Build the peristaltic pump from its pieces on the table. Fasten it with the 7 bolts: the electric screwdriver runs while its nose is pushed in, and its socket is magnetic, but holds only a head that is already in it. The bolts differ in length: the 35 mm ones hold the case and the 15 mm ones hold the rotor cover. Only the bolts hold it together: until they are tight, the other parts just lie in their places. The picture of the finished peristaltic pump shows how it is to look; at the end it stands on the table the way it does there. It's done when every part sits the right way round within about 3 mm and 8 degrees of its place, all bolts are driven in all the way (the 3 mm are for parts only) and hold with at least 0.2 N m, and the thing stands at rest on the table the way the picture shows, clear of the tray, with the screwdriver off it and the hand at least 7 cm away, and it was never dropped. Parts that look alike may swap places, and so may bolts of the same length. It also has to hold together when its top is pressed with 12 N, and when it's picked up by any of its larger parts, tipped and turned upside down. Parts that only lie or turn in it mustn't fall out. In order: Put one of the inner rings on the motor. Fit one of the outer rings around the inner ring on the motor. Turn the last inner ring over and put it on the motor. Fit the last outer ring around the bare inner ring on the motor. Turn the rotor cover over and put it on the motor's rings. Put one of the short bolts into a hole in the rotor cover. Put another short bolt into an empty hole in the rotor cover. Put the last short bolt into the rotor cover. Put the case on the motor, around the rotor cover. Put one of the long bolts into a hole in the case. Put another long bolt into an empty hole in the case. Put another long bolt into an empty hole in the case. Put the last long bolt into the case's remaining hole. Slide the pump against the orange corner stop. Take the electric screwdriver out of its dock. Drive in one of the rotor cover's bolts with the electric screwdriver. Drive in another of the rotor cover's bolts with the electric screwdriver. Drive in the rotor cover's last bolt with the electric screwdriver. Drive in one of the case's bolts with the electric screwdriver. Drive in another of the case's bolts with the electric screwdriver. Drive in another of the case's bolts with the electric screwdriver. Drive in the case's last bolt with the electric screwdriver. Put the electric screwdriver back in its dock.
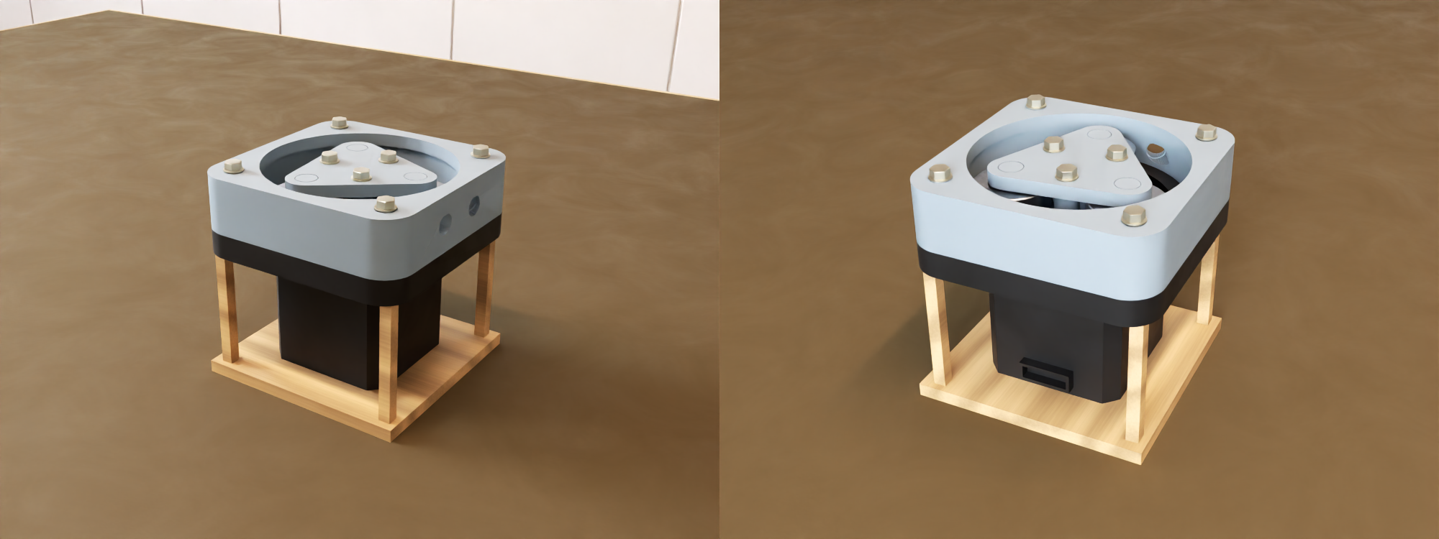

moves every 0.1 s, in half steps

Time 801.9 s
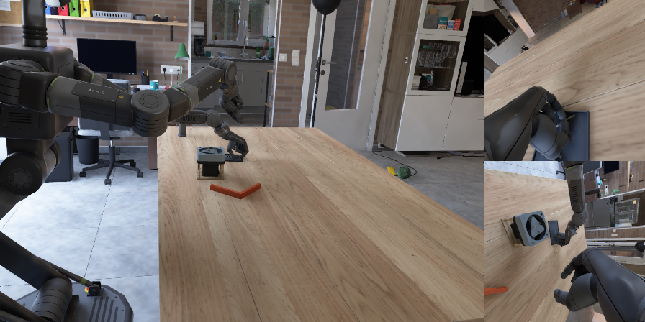C518 R504568589557581515462510592011t515529625i515566625m506543574r490540566l478539560e446548500 L505632674512599489411506456000t518460605i519446607m507455563r490457556l478458551e403575647

L494486498502502501500
L499472502504502498500
L505458506506502495500
L509452511511504491500
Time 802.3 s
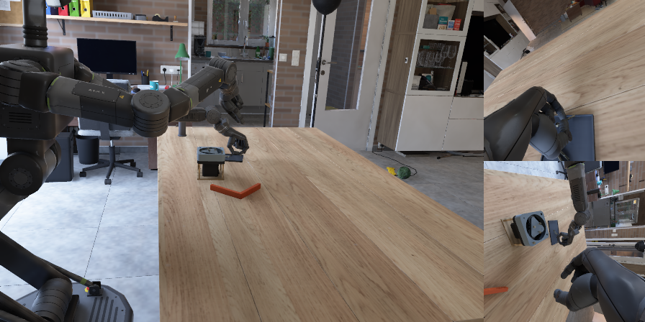C518 R504568589557581515462510592011t515529625i515566625m506543574r490540566l478539560e446548500 L506626676514599492410509457000t518460605i519446607m507455563r490457556l478458551e401576649

L513450516519506486500
L517450521524506483500
L522450525528508478500
L522452525529510476500
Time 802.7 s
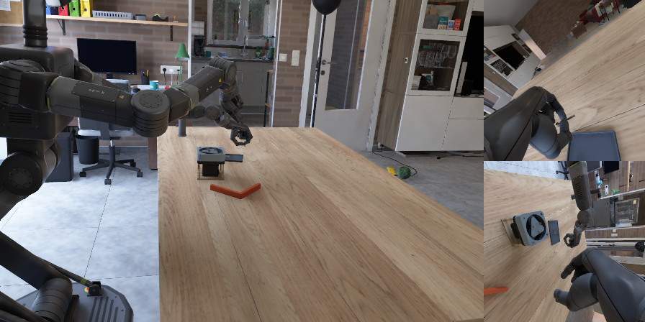C518 R504568589557581515462510592011t515529625i515566625m506543574r490540566l478539560e446548500 L511616682527596508411528465000t518460605i519446607m507455563r490457556l478458551e399576651

L521454522532510476500
L522452518532512476500
L521448512532514476500
L519446508530514477500
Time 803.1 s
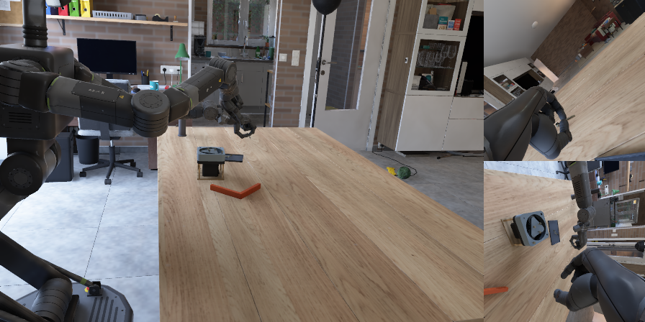C518 R504568589557581515462510592011t515529625i515566625m506543574r490540566l478539560e446548500 L516606686545586525415549482000t518460605i519446607m507455563r490457556l478458551e397576653

L518446503530514477500
L516448499530516477500
L512450494530518477500
L508452488529518479500
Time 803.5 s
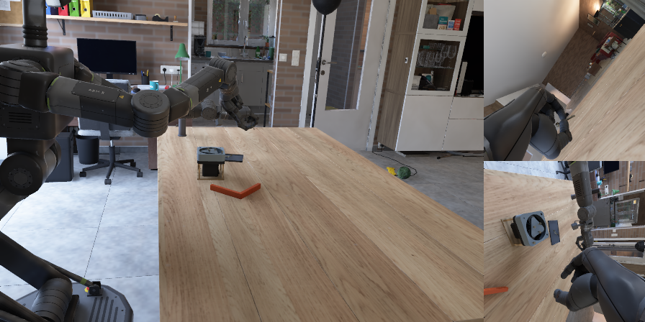C518 R504568589557581515462510592011t515529625i515566625m506543574r490540566l478539560e446548500 L520595686561571535424564504000t518460605i519446607m507455563r490457556l478458551e396576655

L507454483529520479500
L505458479528520481500
L503458475528520481500
L500458468530522482500
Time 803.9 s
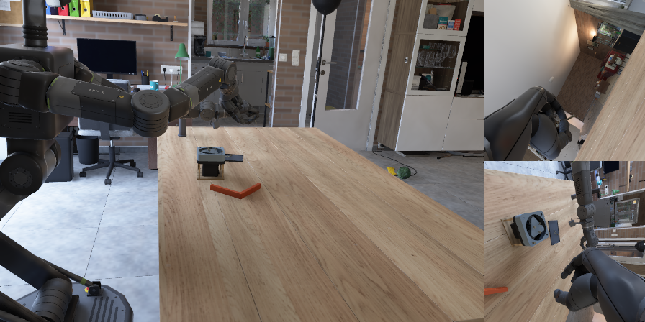C518 R504568589557581515462510592011t515529625i515566625m506543574r490540566l478539560e446548500 L522587683574556538434571524000t518460605i519446607m507455563r490457556l478458551e393575658

L497460466529524483500
L495464462529524483500
L492466458527524485500
L490470454527526485500
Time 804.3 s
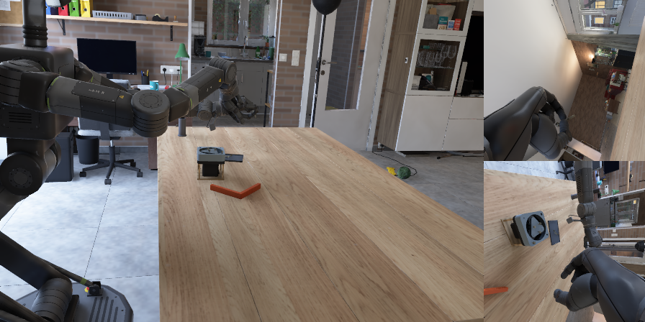C518 R504568589557581515462510592011t515529625i515566625m506543574r490540566l478539560e446548500 L522578675587536534451570552000t518460605i519446607m507455563r490457556l478458551e391572663

L489472453526528487500
L487476452528528488500
L485480451528528488500
L479486449527528489500
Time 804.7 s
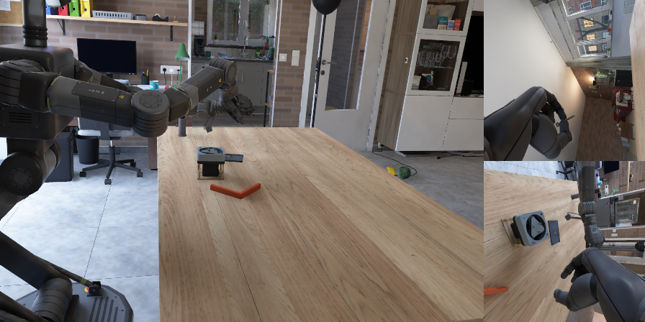C518 R504568589557581515462510592011t515529625i515566625m506543574r490540566l478539560e446548500 L519574664595522521470561573000t518460605i519446607m507455563r490457556l478458551e389568666

L476490447527528489500
L472494446526530491500
L468500448525530493500
L466504450525530493500
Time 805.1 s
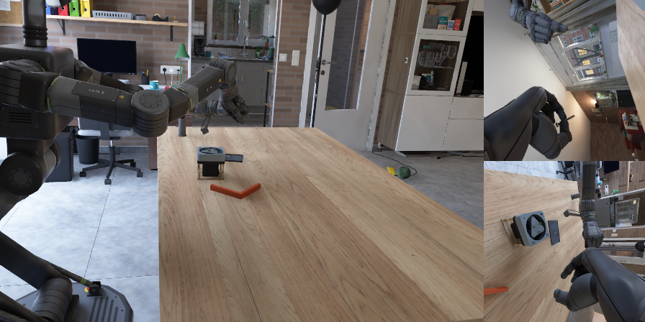C518 R504568589557581515462510592011t515529625i515566625m506543574r490540566l478539560e446548500 L513573653599513504490548587000t518460605i519446607m507455563r490457556l478458551e387566669

L465508449526532494500
L462510449526532494500
L458514452527532497500
L456518455526532498500
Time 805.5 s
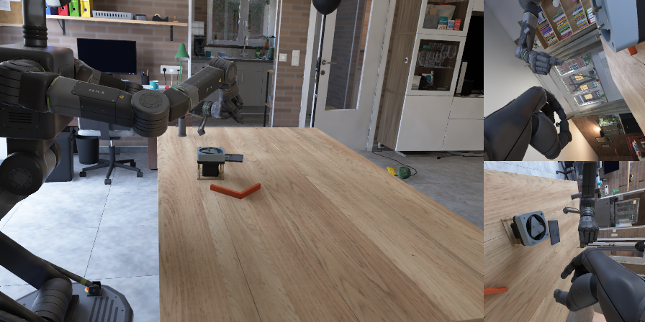C518 R504568589557581515462510592011t515529625i515566625m506543574r490540566l478539560e446548500 L505576643598510484512531594000t518460605i519446607m507455563r490457556l478458551e386563671

L454520458526532498500
L453526463524532500500
L450528460524532500500
L450530460523532502500
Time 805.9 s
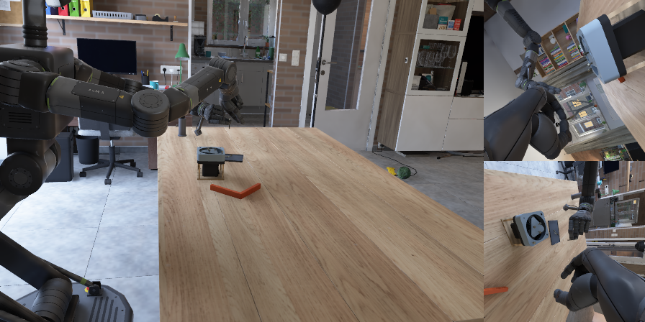C518 R504568589557581515462510592011t515529625i515566625m506543574r490540566l478539560e446548500 L495582634592513464534514593000t518460605i519446607m507455563r490457556l478458551e385560673

L452536467522530503500
L462538474519526504500
L471536475516522501500
L482534477512516501500
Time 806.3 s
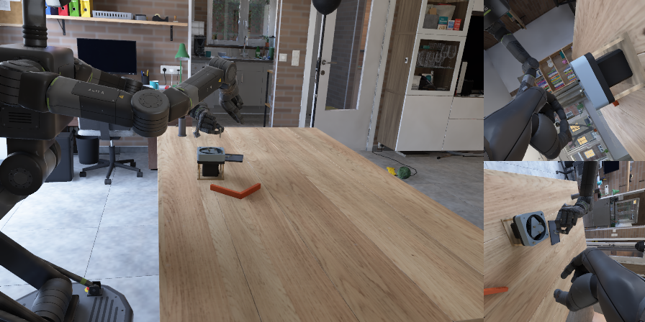C518 R504568589557581515462510592011t515529625i515566625m506543574r490540566l478539560e446548500 L488590629585519452548503587000t518460605i519446607m507455563r490457556l478458551e385559673

L493528483507510500500
L499522487503506502500
L504514491
L505506493502500501500
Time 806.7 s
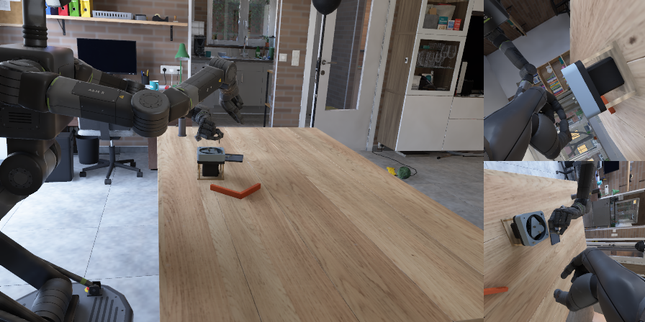C518 R504568589557581515462510592011t515529625i515566625m506543574r490540566l478539560e446548500 L488595626583521448553501585000t518460605i519446607m507455563r490457556l478458551e388561671

hold
hold
hold
L498498499
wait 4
Lt501496498
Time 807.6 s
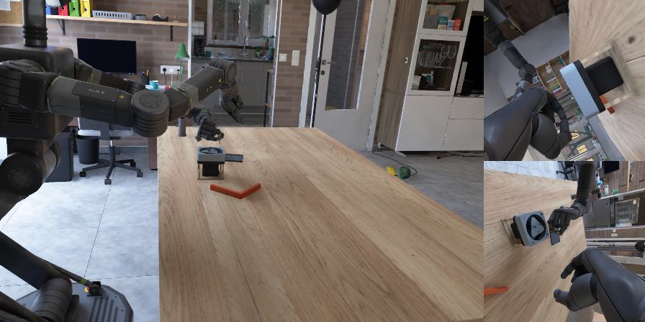C518 R504568589557581515462510592011t515529625i515566625m506543574r490540566l478539560e446548500 L488595626583522448553501585000t518460605i519446607m507455563r490457556l478458551e388561671

hold
hold
hold
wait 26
L499500497
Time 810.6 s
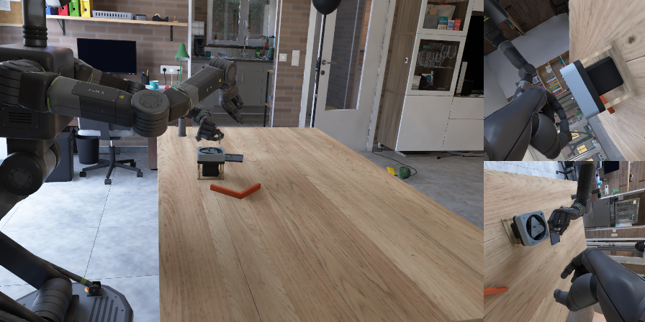C518 R504568589557581515462510592011t515529625i515566625m506543574r490540566l478539560e446548500 L488595626583522448553501585000t518460605i519446607m507455563r490457556l478458551e388561671

L501504498504502501500
L501508498506502502500
L503510499508502503500
L501512498
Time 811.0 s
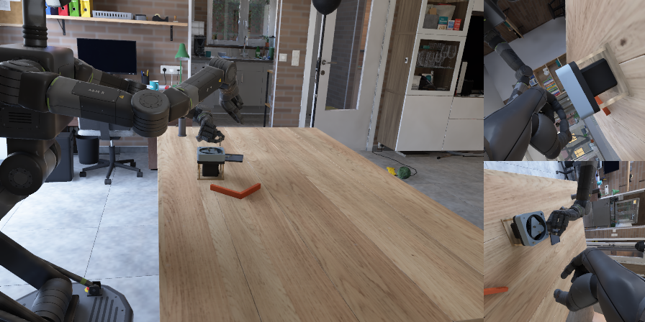C518 R504568589557581515462510592011t515529625i515566625m506543574r490540566l478539560e446548500 L489598626582525448554498584000t518460605i519446607m507455563r490457556l478458551e389561670

L499506497
L498502496502500501500
hold
L498498499
hold
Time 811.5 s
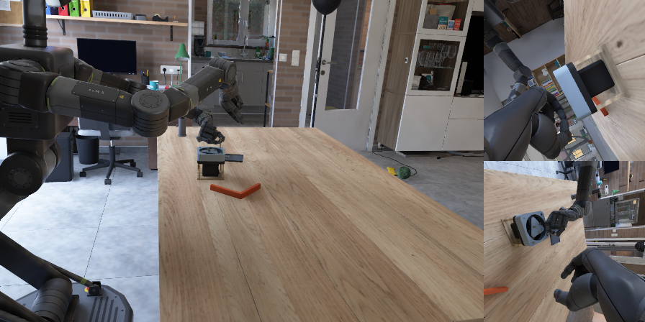C518 R504568589557581515462510592011t515529625i515566625m506543574r490540566l478539560e446548500 L489599626582526449554497584000t518460605i519446607m507455563r490457556l478458551e390561669

hold
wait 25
L499500497
L501504496
hold
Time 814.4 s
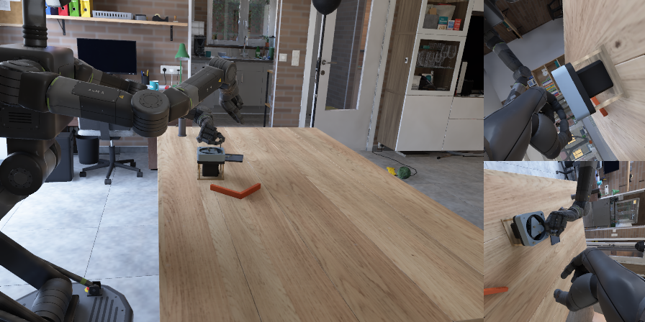C518 R504568589557581515462510592011t515529625i515566625m506543574r490540566l478539560e446548500 L489600626582526448554498584000t518460605i519446607m507455563r490457556l478458551e390561669

hold
hold
L496498499
hold
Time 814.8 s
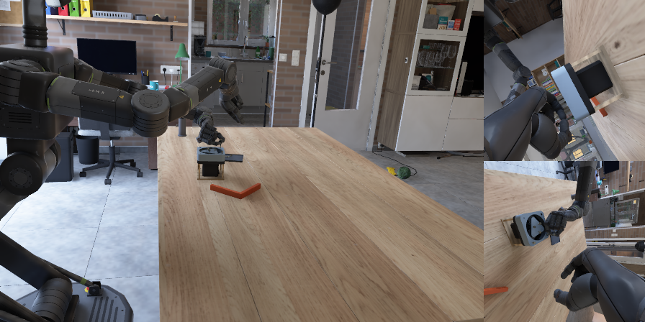C518 R504568589557581515462510592011t515529625i515566625m506543574r490540566l478539560e446548500 L489600626582526448554498584000t518460605i519446607m507455563r490457556l478458551e390561669

hold
L499496497
hold
hold
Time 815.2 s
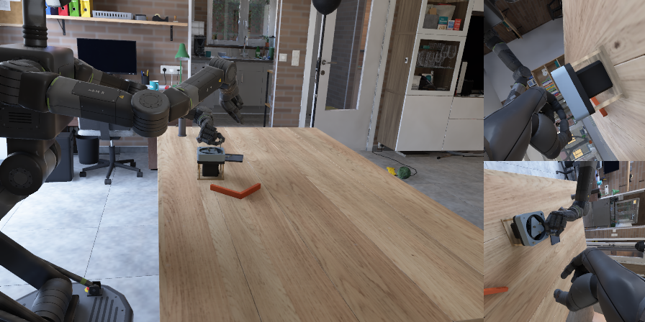C518 R504568589557581515462510592011t515529625i515566625m506543574r490540566l478539560e446548500 L489600626582526448554498584000t518460605i519446607m507455563r490457556l478458551e390561669

hold
hold
hold
hold
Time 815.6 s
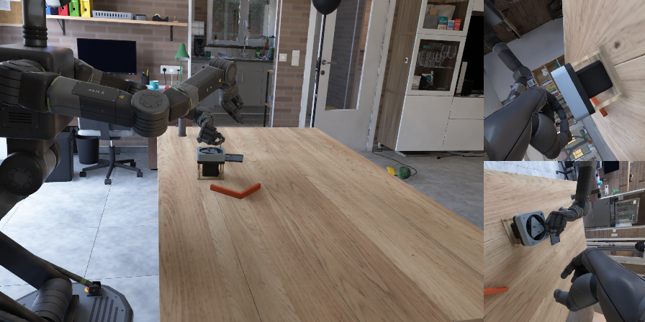C518 R504568589557581515462510592011t515529625i515566625m506543574r490540566l478539560e446548500 L489600626582526448554498584000t518460605i519446607m507455563r490457556l478458551e390561669

hold
hold
hold
hold
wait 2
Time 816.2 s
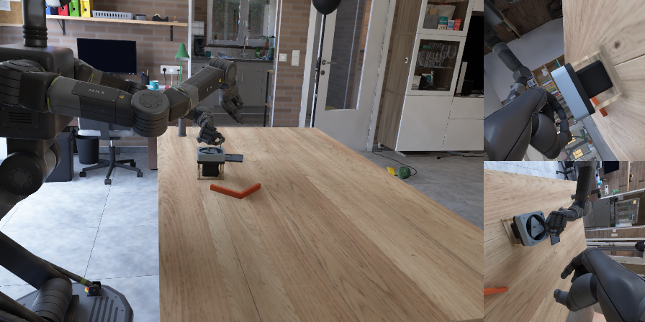C518 R504568589557581515462510592011t515529625i515566625m506543574r490540566l478539560e446548500 L489600626582526448554498584000t518460605i519446607m507455563r490457556l478458551e390561669

hold
hold
hold
hold
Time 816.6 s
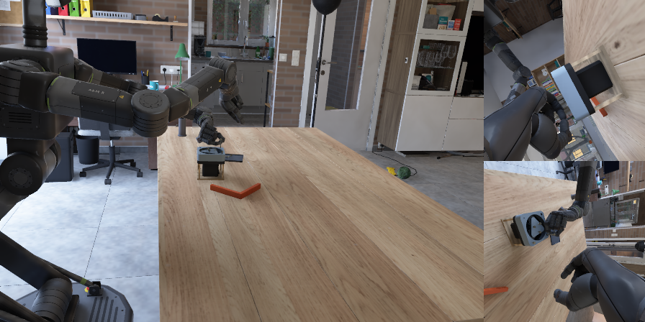C518 R504568589557581515462510592011t515529625i515566625m506543574r490540566l478539560e446548500 L489600626582526448554498584000t518460605i519446607m507455563r490457556l478458551e390561669

hold
hold
hold
hold
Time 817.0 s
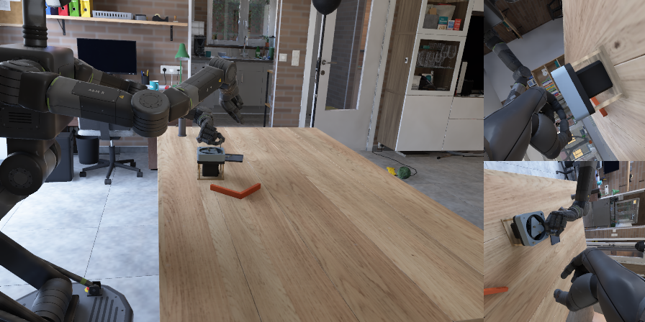C518 R504568589557581515462510592011t515529625i515566625m506543574r490540566l478539560e446548500 L489600626582526448554498584000t518460605i519446607m507455563r490457556l478458551e390561669

hold
hold
hold
hold
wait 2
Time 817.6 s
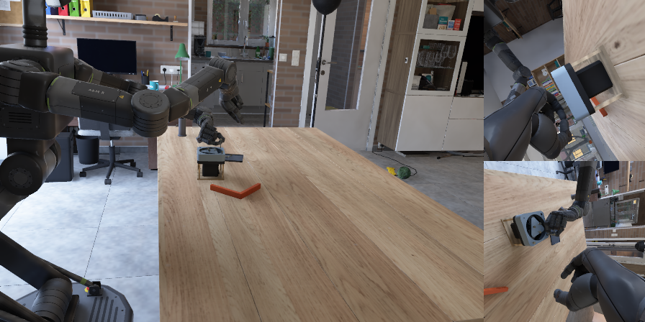C518 R504568589557581515462510592011t515529625i515566625m506543574r490540566l478539560e446548500 L489600626582526448554498584000t518460605i519446607m507455563r490457556l478458551e390561669

hold
hold
hold
hold
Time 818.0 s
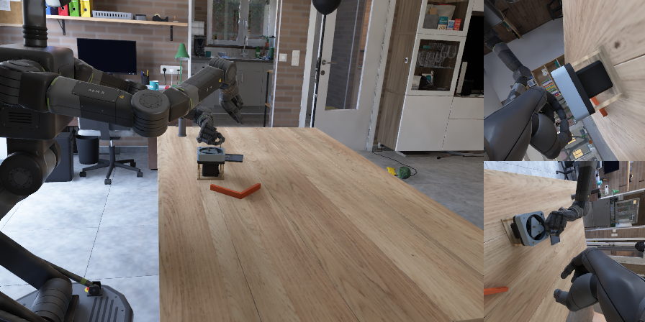C518 R504568589557581515462510592011t515529625i515566625m506543574r490540566l478539560e446548500 L489600626582526448554498584000t518460605i519446607m507455563r490457556l478458551e390561669

Lt500495497i500503499
hold
hold
hold
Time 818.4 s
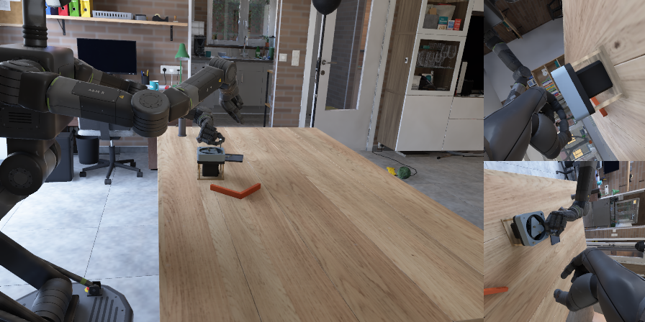C518 R504568589557581515462510592011t515529625i515566625m506543574r490540566l478539560e446548500 L489600626582526448554498584000t518460605i519446607m507455563r490457556l478458551e390561669

L499500497
L498502496
L498504496
L497504498
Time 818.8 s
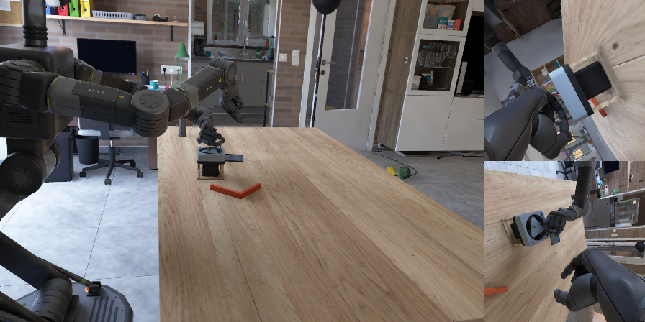C518 R504568589557581515462510592011t515529625i515566625m506543574r490540566l478539560e446548500 L489601626582526448554498584000t518460605i519446607m507455563r490457556l478458551e390562669

L498504499
L499502497
hold
hold
